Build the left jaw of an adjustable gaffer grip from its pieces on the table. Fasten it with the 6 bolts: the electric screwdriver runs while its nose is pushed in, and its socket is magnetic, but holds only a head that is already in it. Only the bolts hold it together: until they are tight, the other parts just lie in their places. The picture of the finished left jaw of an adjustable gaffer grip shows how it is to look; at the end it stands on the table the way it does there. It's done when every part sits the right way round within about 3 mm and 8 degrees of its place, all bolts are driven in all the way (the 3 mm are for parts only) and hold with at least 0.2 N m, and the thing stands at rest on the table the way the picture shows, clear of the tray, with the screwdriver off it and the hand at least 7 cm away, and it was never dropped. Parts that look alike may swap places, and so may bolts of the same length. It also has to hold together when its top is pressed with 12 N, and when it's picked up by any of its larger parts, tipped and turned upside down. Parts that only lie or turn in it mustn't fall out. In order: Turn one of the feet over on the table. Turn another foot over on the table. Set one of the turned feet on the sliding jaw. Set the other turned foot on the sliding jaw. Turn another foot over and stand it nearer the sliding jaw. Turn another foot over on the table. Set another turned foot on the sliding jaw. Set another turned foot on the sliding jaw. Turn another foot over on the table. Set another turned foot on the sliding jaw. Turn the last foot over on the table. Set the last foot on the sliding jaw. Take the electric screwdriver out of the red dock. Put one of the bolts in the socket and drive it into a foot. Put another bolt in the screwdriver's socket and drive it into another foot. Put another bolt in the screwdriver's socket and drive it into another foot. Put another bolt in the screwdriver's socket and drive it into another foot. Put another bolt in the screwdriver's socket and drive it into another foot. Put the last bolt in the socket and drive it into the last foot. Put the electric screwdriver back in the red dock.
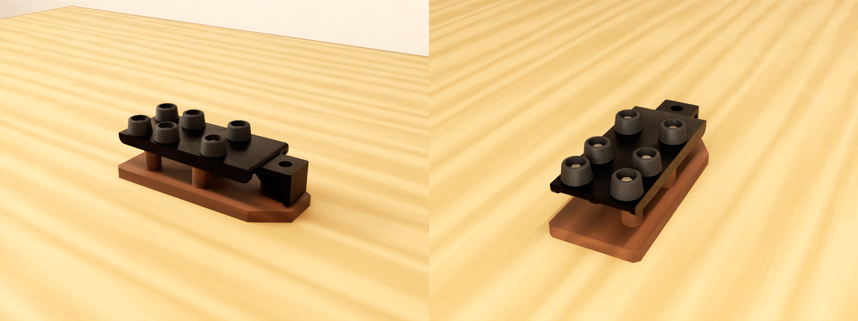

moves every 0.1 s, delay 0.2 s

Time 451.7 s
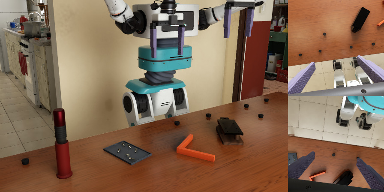C517 R525550558501600500585499553128e453462561 L604531575500600500415500447128e643486636

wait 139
R499500500 L499500499 B500500496
R497500500500501500500 L497500497500501500500 B500500489
R493500500500502500500 L494500494500502500500 B500500480
R489500500500503500500 L491500492500503500500 B500500472
R488500500500504500500 L489500490500504500500 B500500464
R488500501500504500500 L489500490500504500500 B500500456
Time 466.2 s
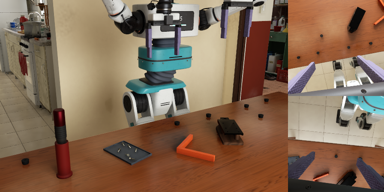C517 R518550559501600500589499546128e445462566 L597531569500600501411500455128e640486626

R488500502500503500500 L489500492500504500500 B500500448
R489500502500503500500 L490500493500503500500 B500500442
R490500502500503500500 L490500494499503500500 B500500437
R491500503500503500500 L491500494499503500500 B500500432
R493500503500503501500 L491500496 B500500427
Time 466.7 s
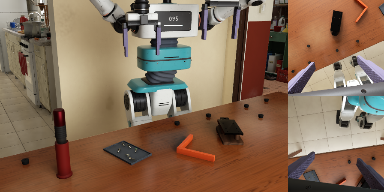C517 R493550564501600500598499520128e423465588 L572531552500600501402500480128e628486599

R494500503500502501500 L492500497500502500500 B500500424
R494500503500501500500 L493500498500502500500 B500500422
R495500503500501500500 L495500499 B500500420
R497500502500501500500 L496499499499501500500 B500500419
R499500501 L497500500 B500500419
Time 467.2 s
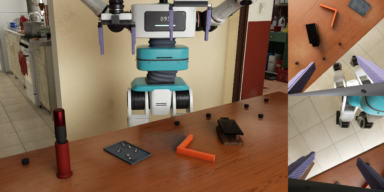C517 R466550579501600500599499487128e406467623 L537531542500600501401500513128e604485570

L499500500 B500500420
L501500500 B500500422
R501500499 L503500500 B500500425
R502499497 L505500500500499500500 B500500429
R503499495500499501500 L506500499500498500500 B500500434
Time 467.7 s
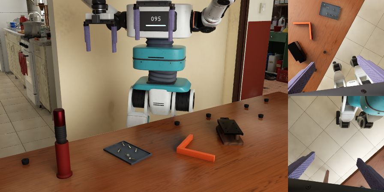C517 R447551600501600499591499458128e403468660 L504531543500600500410500543128e576485550

R504500494500498501500 L507500498500498500500 B500500440
R504500494500497500500 L508500497500498500500 B500500446
R504500493500497500500 L509500497500498500500 B500500452
R504500492500497500500 L510500497500497500500 B500500459
R504500491500497500500 L511500496500497500500 B500500467
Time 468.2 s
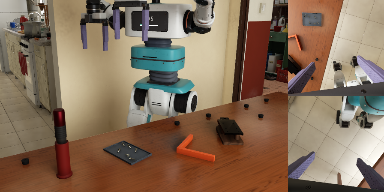C517 R439550615500600499581499442128e409465683 L484531549501600500419501559128e555486540

R504500490500497500500 L512500495500497500500 B500500475
R505500489500497500500 L513500495500496500500 B500500484
R505500488500496500500 L514500494500496500500 B500500492
R505500489500496500500 L514500494501497500500e515498498 B505500498
R504500491500497500500 L511500496501497500500 B516500500
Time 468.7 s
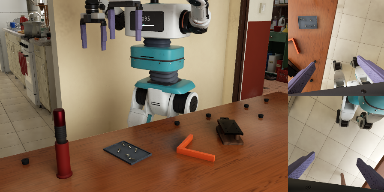C517 R438550617500600499580499440128e413462685 L482531550501600500420501560128e552486536

R501500493500498500500 L506500496 B530500501
R499501495 L502502496500499500500 B542500500
B552500500
B558500500
B560500500
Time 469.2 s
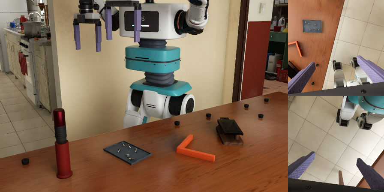C517 R429550599500600499582500443128e403461668 L475531534500600500418500558128e547486521

B559500500
B554500500
B546500500
R501500501 B535500500
B522500500
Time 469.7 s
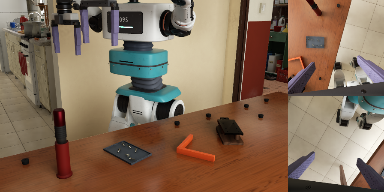C517 R411550574500600499582500443128e386461642 L457532508500600500418500558128e529486496

hold
R502499501 L502498502 B500500504
R503499498500499500500 L505498501500499500500 B499500512
R503500493500497500500 L509500497500497500500 B500500521
R504501489500496500500 L511502494500497500500 B501500528
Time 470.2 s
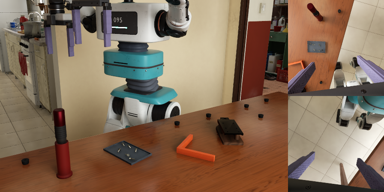C517 R409550568500600499583499444128e382461635 L457531504500600500417500556128e528486492

R506500489500497500500 L513500495500497500500 B501500536
R506499491500497500500 L513499497500496500500 B500500544
R506500491500497500500 L513500497500496500500 B500500551
R506500491500497500500 L513500498500497500500 B500500556
R506500492500497500500 L512500499500497500500 B500500562
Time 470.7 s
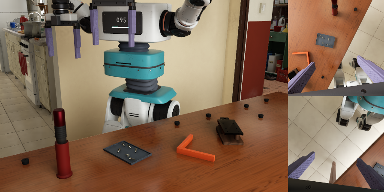C517 R419550551500600500593500463128e381460612 L479531498500600500407500537128e551487498

R506500494500497500500 L511500500500497500500 B500500567
R506500495500497500500 L510500500 B500500572
R505500495 L509500501500498499500 B500500576
R505500496499498499500e499504494 L507500501500498499500 B500500578
R504500497 L505499501500498500500 B500500580
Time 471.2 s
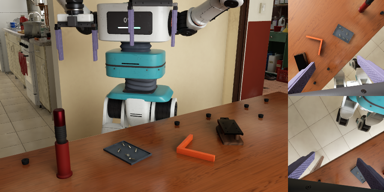C517 R440550531500600500600500494128e387459579 L514531499500600500400500506128e583488519

R502500498500499500500e498504496 L504500501 B500500581
R502500499 L503500501 B500500581
L501500501 B500500580
B500500579
R499499501 L498500500 B500500577
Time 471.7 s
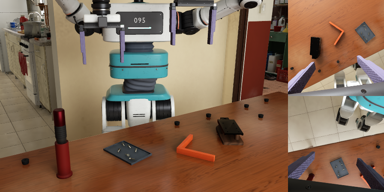C517 R468550517500600500596500526128e401461545 L548531511500600500403500474128e607488552

R498500501 L497500498 B500500573
R496500501500501499500e497498505 L496500497501501500500 B500500569
R494500500500502499500 L495500496500502500500 B500500564
R493500500500502500500 L495500495500502500500 B500500559
R493500500500502500500 L494500494500502500500 B500500553
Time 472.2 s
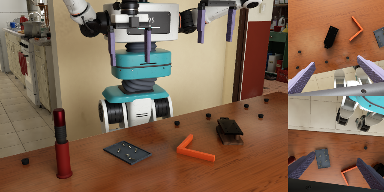C517 R492550514501600500586499550128e420460524 L570531528500600500414500450128e616488584

R492500500500503500500 L493500493500503500500 B500500546
R490500500500503500500 L492500492500503500500 B500500539
R489500499500503500500 L492500491500503500500 B500500531
R489500499500503500500e490499505 L492500490500503500500 B500500523
R489500499500503500500 L491500489500503500500 B500500515
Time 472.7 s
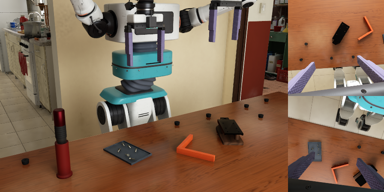C517 R502550514501600501580499560128e430461514 L579531538500600500420500440128e616488600

R488500499500504500500 L491500489500504500500 B500500507
R488500499500504500500 L491499489500504499500
R490500499500503500500 L493499491500503499500
R494500499 L496500495
L498500498
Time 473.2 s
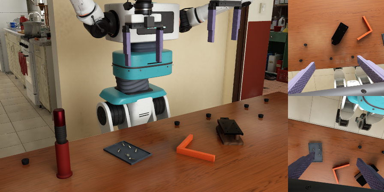C517 R499550514501600501582499557128e426462514 L576531535500600501418501443128e613487597

hold
L500500500
hold
hold
hold
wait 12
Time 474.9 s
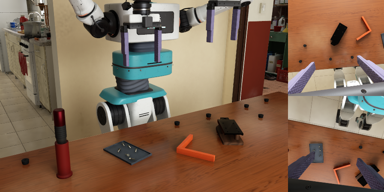C517 R498550514501600501582499557128e425462514 L576531534500600500418501443128e613487596

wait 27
R499500499
R498498497500502499500
R497497494499503499500
R495496491499505498500
R493495489499506498500e486502506
R490493487499507497500
R489492486499509496500e479504509
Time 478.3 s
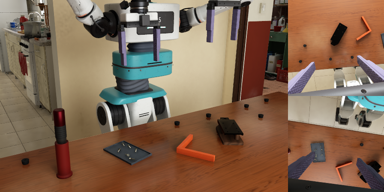C517 R496549510504600499586497551128e420463515 L576531534500600500418501443128e613487596

R487492484500510495500
R486492484500511495500e476509510
R485493483500511495500
R484493484500512494500e474515510
R484495486502512493500e473518511
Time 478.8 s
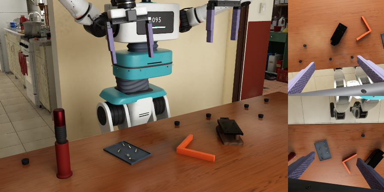C517 R489544502513599498593489534128e407469520 L576531534500600500418500443128e613487596

R485496488503511492500
R487498489503511492500e474526507
R489501491504510491500e477527506
R492503494506508491500
R496505497507507491500
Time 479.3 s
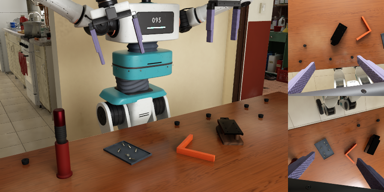C517 R481542495529596499595471512128e392483524 L576531534500600500418500443128e613487596

R500507499507506491500
R506508502507503491500e492538494
R511508505507501491500e497539489
R515508507508499492500e503538485
R520508510507496494500
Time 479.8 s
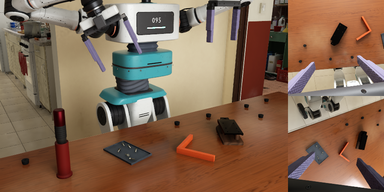C517 R483546495547588509588453499128e386504522 L576531534500600500418500443128e613487596

R524508513507494495500e515535477
R527506514506493496500e519529476
R528505516504491497500e523522475 Le500501500
R529504519503489499500e527515474
R531500522502488500500e534511470
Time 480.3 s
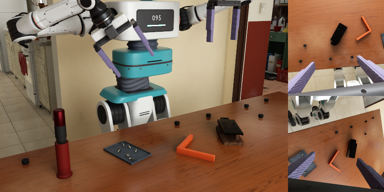C517 R496550502552582524584445503128e394521510 L576531534500600500418501443128e613486596

R529500521499488502500e534502473
R523503520498488504500e534498476
R521502519497488504500e534491478
R518503518495489506500e533488481
R515502515493490507500e533483484
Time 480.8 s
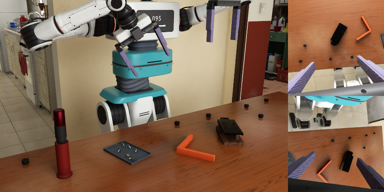C517 R510551513541584535584450523128e413522495 L576532534500600501418501443128e613487596

R512503513492491507500e531479487 Le499500500
R509506510491492507500e529478490
R506504506491493508500e528477493 Le497504500
R504503504490493508500e526474496
R502503502490494508500e523476498
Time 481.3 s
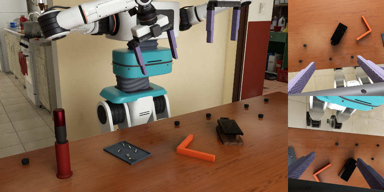C517 R516553520522594526584468544128e430510488 L576531534500600500418500443128e613486596

R502502499490496507500e520476500
R500503497491497506500e517478501
R499502496492497506500e514480502
R499501496492498505500
R499501496493499504500e510485504
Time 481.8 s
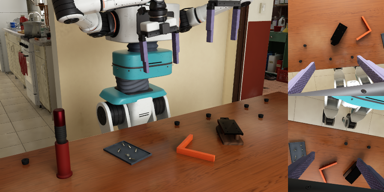C517 R517555519507599510583489555128e441498488 L576531534500600500418501443128e613487596

R499500496495499503500
R499499497496499503500e506490503
R499500497497500502500
hold
hold
